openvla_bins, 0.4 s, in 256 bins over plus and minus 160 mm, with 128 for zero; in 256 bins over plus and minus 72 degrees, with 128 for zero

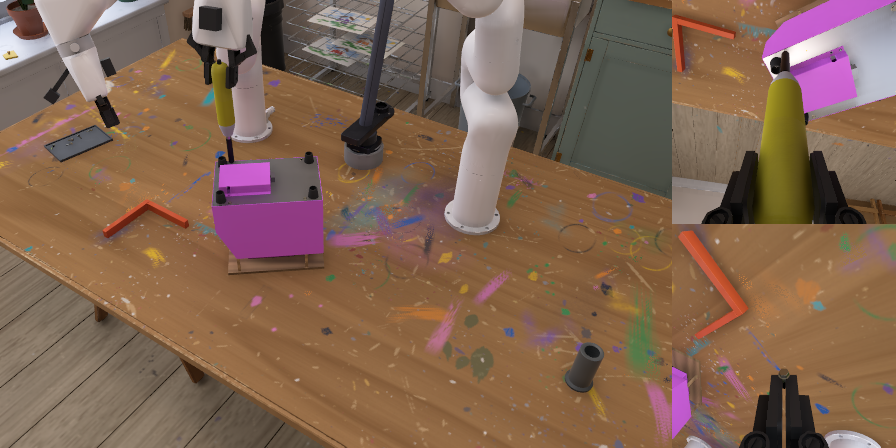R -520 -248 1400, 28 85 44, -35 -34 87, 2. L -211 -279 1125, -11 89 45, 95 22 -22, 33. Camera 928, 1 -75 -66

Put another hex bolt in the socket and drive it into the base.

151 134 103 103 85 97 0 128 128 129 128 128 128 0
